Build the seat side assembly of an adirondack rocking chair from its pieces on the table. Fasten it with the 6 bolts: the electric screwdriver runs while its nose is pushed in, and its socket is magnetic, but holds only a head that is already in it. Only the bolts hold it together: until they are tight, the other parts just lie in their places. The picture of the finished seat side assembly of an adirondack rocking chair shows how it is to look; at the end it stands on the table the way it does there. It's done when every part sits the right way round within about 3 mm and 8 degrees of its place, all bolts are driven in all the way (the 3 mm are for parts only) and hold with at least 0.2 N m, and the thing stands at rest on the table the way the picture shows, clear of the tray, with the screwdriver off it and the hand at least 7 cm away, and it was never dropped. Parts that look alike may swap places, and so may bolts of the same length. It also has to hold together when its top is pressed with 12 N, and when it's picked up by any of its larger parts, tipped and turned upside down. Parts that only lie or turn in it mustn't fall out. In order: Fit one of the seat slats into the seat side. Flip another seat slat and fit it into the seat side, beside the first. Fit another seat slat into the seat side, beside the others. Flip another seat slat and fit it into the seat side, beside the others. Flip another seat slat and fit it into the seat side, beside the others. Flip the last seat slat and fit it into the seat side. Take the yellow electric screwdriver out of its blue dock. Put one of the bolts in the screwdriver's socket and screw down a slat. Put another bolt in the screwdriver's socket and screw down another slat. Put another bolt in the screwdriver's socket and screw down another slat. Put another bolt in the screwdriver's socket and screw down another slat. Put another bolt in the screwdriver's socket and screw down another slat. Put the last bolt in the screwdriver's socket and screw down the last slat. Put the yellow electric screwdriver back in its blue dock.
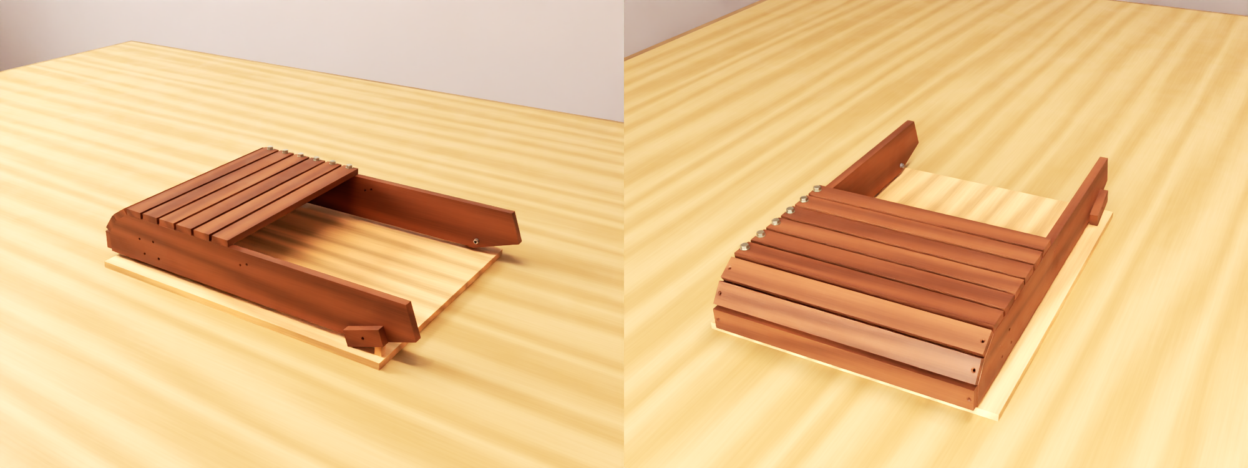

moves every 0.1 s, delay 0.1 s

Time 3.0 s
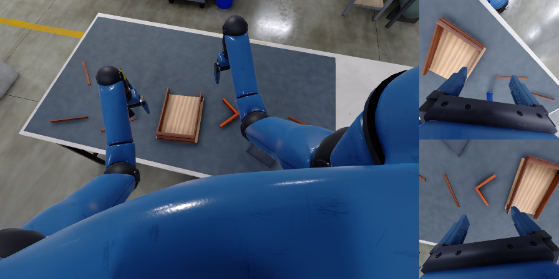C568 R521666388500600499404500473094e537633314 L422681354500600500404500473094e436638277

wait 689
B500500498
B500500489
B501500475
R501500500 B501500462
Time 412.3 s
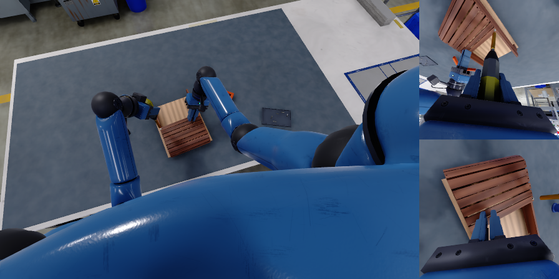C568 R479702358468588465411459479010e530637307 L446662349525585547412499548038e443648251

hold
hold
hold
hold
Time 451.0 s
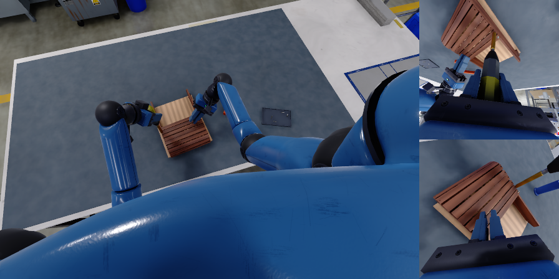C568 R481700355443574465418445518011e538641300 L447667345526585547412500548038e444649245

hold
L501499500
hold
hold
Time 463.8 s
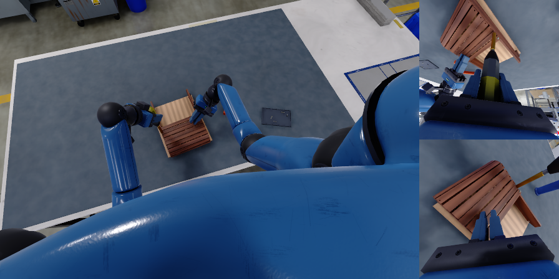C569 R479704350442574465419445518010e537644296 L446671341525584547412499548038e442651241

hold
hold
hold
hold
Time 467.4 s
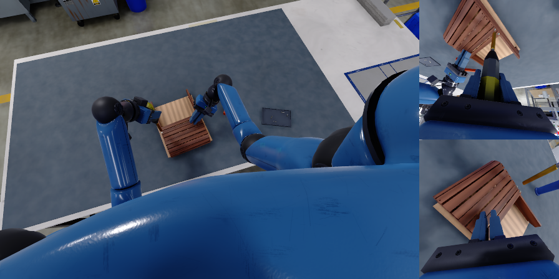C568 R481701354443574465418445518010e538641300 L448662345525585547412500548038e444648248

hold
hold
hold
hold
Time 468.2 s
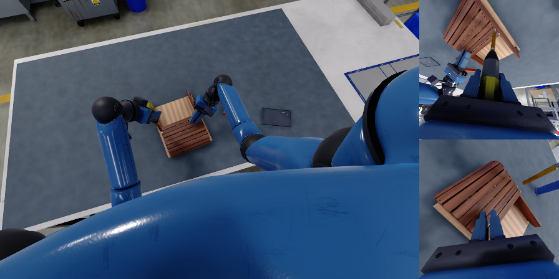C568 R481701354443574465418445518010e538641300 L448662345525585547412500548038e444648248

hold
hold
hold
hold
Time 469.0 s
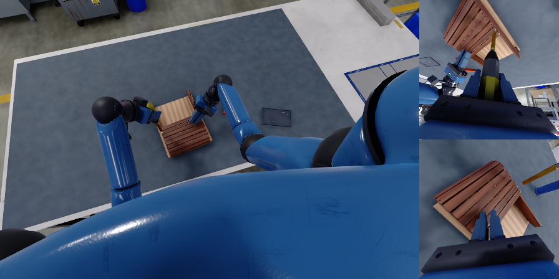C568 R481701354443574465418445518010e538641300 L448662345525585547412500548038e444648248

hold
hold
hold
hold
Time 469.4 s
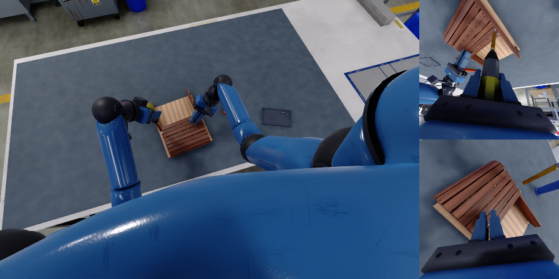C568 R481701354443574465418445518010e538641300 L448662345525585547412500548038e444648248

hold
hold
hold
hold
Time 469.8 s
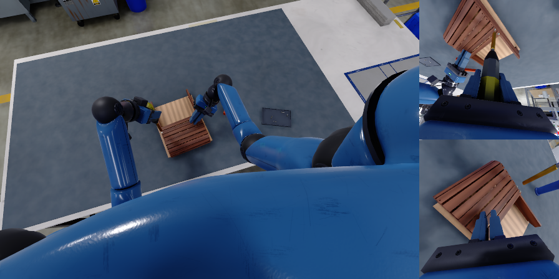C568 R481701354443574465418445518010e538641300 L448662345525585547412500548038e444648248

hold
hold
hold
hold
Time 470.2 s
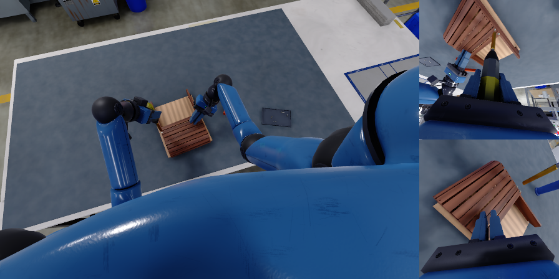C568 R481701354443574465418445518010e538641300 L448662345525585547412500548038e444648248

hold
hold
hold
hold
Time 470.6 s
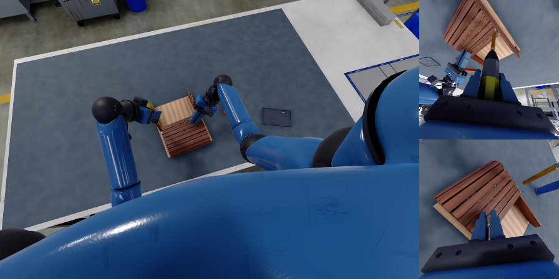C568 R481701354443574465418445518010e538641300 L448662345525585547412500548038e444648248

hold
hold
hold
hold
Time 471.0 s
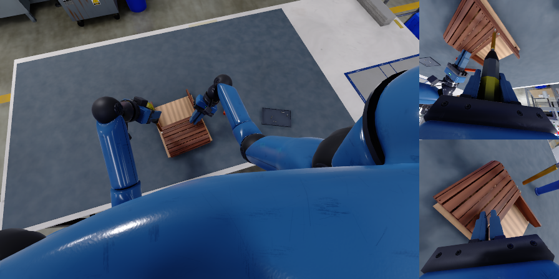C568 R481701354443574465418445518010e538641300 L448662345525585547412500548038e444648248

hold
hold
hold
hold
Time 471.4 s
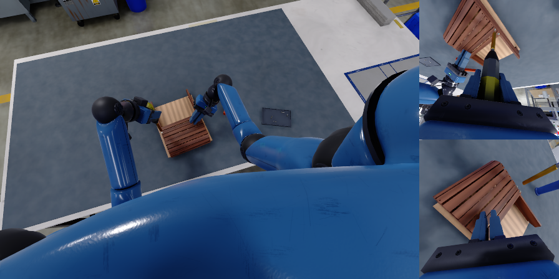C568 R481701354443574465418445518010e538641300 L448662345525585547412500548038e444648248

hold
hold
hold
hold
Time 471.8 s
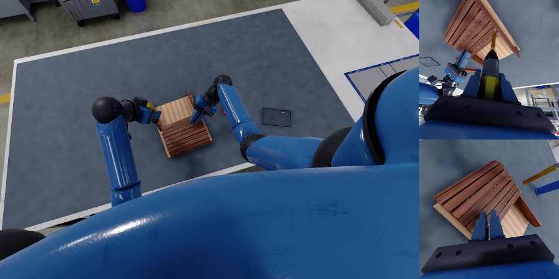C568 R481701354443574465418445518010e538641300 L448662345525585547412500548038e444648248

hold
hold
hold
hold
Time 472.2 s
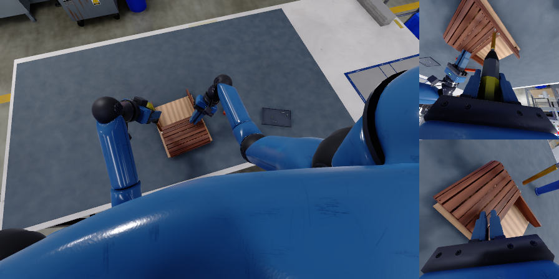C568 R481701354443574465418445518010e538641300 L448662345525585547412500548038e444648248

hold
hold
hold
hold
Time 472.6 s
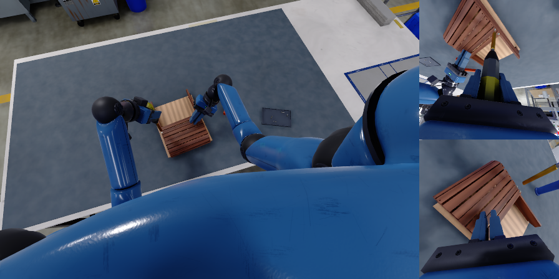C568 R481701354443574465418445518010e538641300 L448662345525585547412500548038e444648248

hold
hold
hold
hold
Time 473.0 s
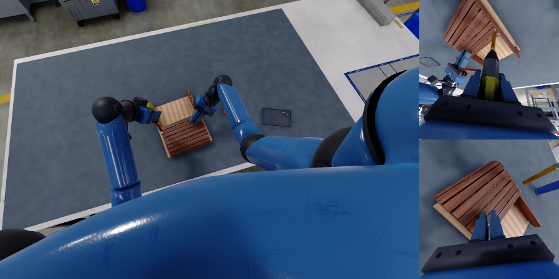C568 R481701354443574465418445518010e538641300 L448662345525585547412500548038e444648248

hold
hold
hold
hold
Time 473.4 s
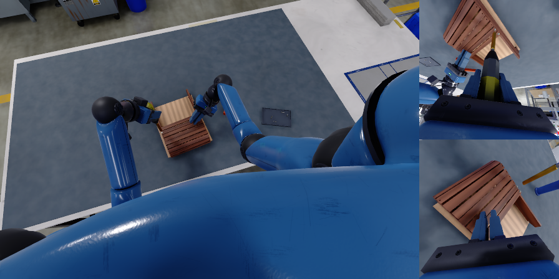C568 R481701354443574465418445518010e538641300 L448662345525585547412500548038e444648248

R500500499 L500496500
R500497499 L503494500500499499500
R502493499501499500500 L511492500502498495500
R506490500504497500503 L520493500503496491500
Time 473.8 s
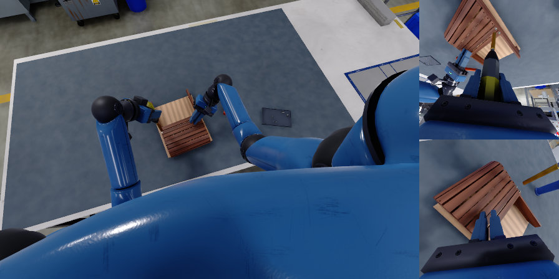C568 R481700354443574465418445518011e538641300 L449660345526584547412501547038e444648248

R514491501509493501500 L530497499504494485500
R523494503514488502500 L539502498504492480500
R531498504518483503500 L543507498503489477500
R537501504522479502495 L546511499503488475500
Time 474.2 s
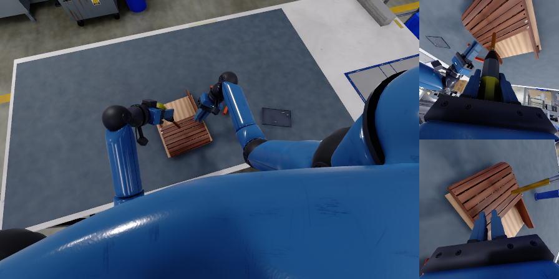C568 R489697355446578470419442496014e541643297 L463660345540573556410521538038e445649241

R539503505523478501500 L545515499501488475500
R540504506522476501500 L542516499499488475500
R541504506521475500500 L535516499499489478500
R541504506521475498500 L527515499498491482500
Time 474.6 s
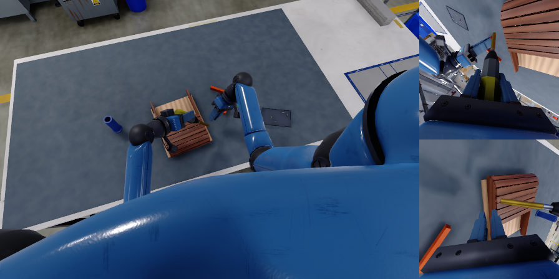C568 R506699358452586480430449450008e545645291 L482667346553554565418554522038e446649230

R539506505519474497500 L518511499498494488500
R539507505518473496500 L510506499499497494500
R540507505517473495500 L504502499500499497500
R541508504516472495500
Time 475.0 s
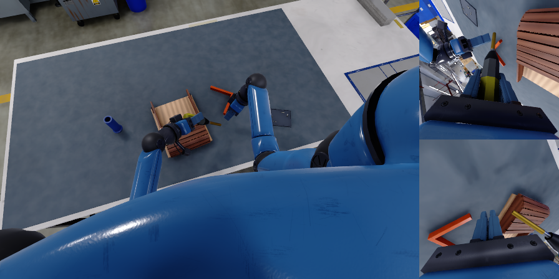C568 R524701360462592488457471415007e548646287 L489672345556548568426566514038e445649227

R540508504515471494500
R540508504514471493500
R541508504512471493500
R541510504510470492500
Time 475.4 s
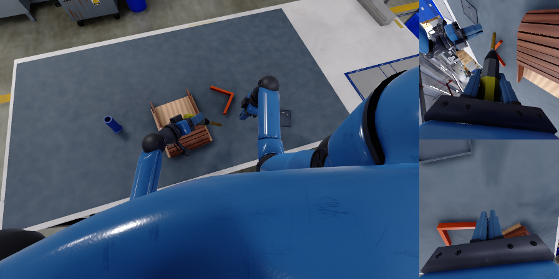C568 R542705362474596495497494400007e551647285 L489672345556547568426566514038e445649226

R541511505509470492500
R541511505507469492500
R542511505506469491500
R540511504505470491500
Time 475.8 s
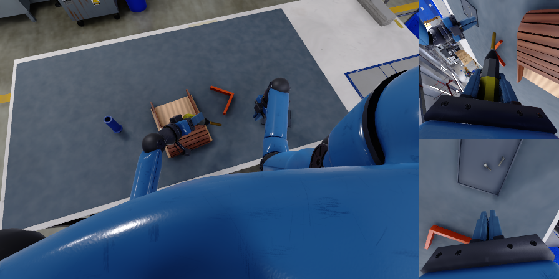C568 R561710364487599497543503410007e553646287 L489672345556547568426566514038e445649226

R535510503503473492500
R529508502502478493500
R521505502502485495500
R512503501501491497500
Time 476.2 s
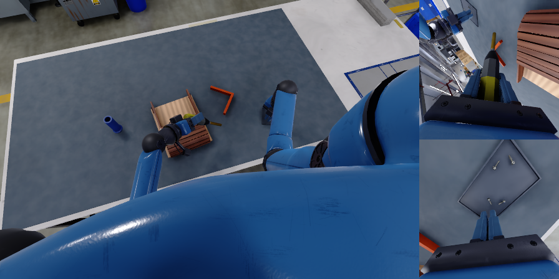C568 R575714365498600499573501432007e556646289 L489672345556547568426566514038e445649226

hold
hold
hold
hold
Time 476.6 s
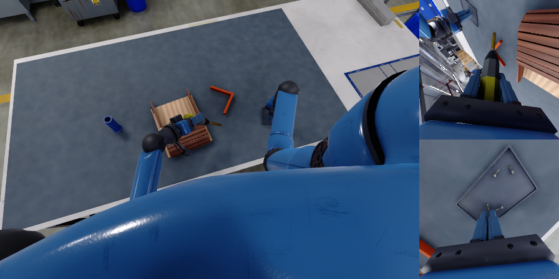C568 R577715366500600499577500436007e556646289 L489672345556547568426566514038e445649226

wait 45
R501500500
R502502501500499500500
R502504502
R502506502500499499500
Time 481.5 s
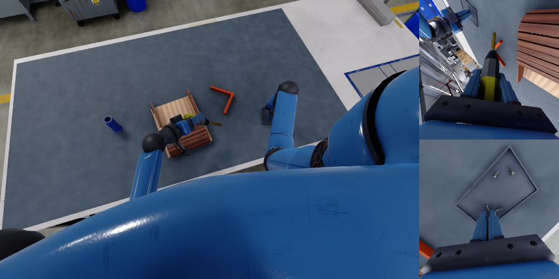C568 R578715366500600499577500436007e557645290 L489672345556547568426566514038e445649226

R502507502
R500506501
R500503500
hold
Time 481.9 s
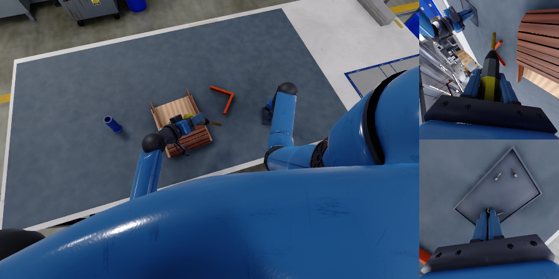C568 R578718367500600499578499437007e557645291 L489672345556547568426566514038e445649226

hold
R500500499500500500493
hold
hold
hold
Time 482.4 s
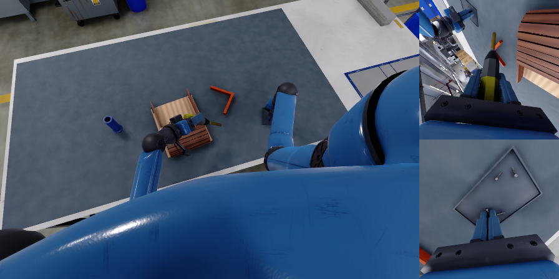C568 R578718367500600500578499437007e557645291 L489672345556547568426566514038e445649226

hold
hold
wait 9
R500498500
R500496500499501501500
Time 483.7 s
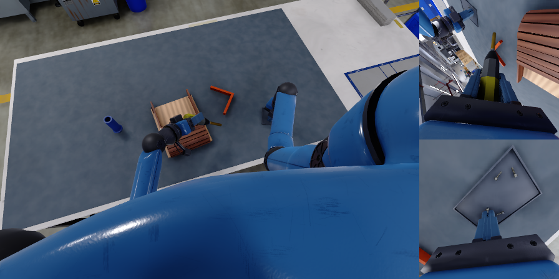C568 R578718366501600500578499437002e557645291 L489672345556547568426566514038e445649226

R497492499499506501500
R493490498500513502500
R488490496499522504500
R485491495498530505500
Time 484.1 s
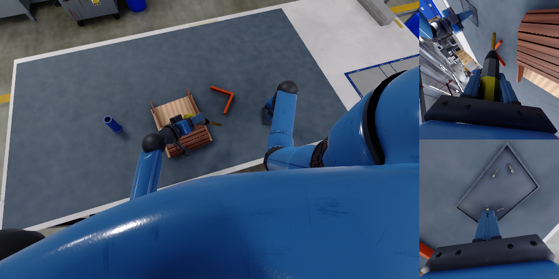C568 R577715366499600499571500429002e556645290 L489672345556547568426566514038e445649226

R482492494497535505500
R481493494496537506500
R480494495495538506500
R480495494494539506500
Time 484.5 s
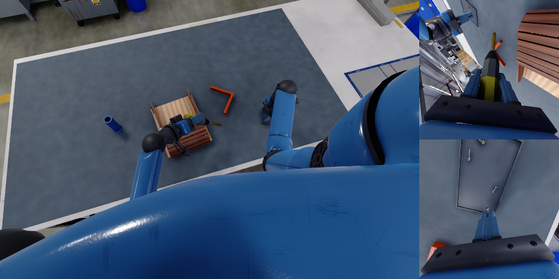C568 R569712364490599498527500404002e555646288 L489672345556547568426566514038e445649226

R480495493493538505500
R480495494492538505500
R480495495491538506500
R480495495490538505500
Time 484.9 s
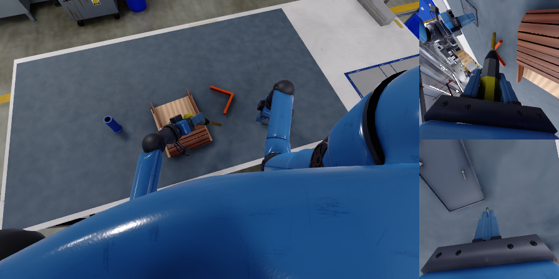C568 R560710361481598496468490406002e554647285 L489672345556547568426566514038e445649226

R480496495489537505500
R480497495488537505500
R480497495487537504500
R480497494486536504500
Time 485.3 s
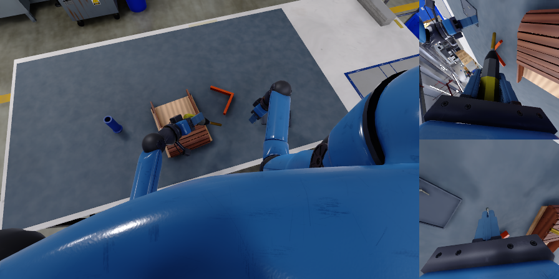C568 R552708359472596494428475435002e553647284 L489672345556547568426566514038e445649226

R480498494485536504500
R480499494484536504500
R480499494483535503500
R480499494482535503500
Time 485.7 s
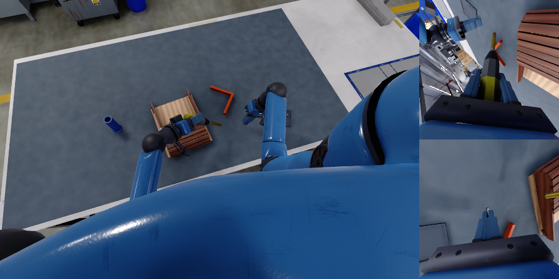C568 R542707357462592491408462497002e552647283 L489672345556547568426566514038e445649226

R481500494481534502500
R481500493480534502500
R480500494480533502500
R480500494479533501500
